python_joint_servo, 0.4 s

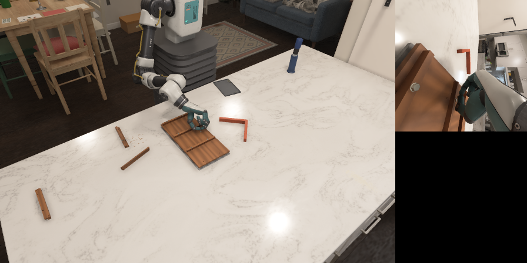R joints 10 24 109 43 -59 -75, 550 -290 27, 64 -24 -73, 38 92 4, 0, tips 17 37 106, 19 52 108, 6 43 70, -10 41 62, -21 39 57. Torso joints 276. Base. Camera 1262 -835 832, -60 44 -67, 60 80 -1
arm.servo_j([0.172, 0.415, 1.908, 0.752, -1.022, -1.312])
arm.gripper.move(0.000)
arm.move_thumb(0.017, 0.037, 0.106)
arm.move_index(0.019, 0.052, 0.108)
arm.move_middle(0.006, 0.043, 0.070)
arm.move_ring(-0.010, 0.041, 0.062)
arm.move_little(-0.021, 0.039, 0.057)
torso.move(0.276)
base.move(0.000, 0.000, 0.000)

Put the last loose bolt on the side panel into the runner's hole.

arm.servo_j([0.131, 0.399, 1.926, 0.716, -0.941, -1.364])
arm.move_thumb(0.017, 0.038, 0.105)
arm.move_index(0.019, 0.051, 0.107)
arm.move_middle(0.006, 0.043, 0.071)
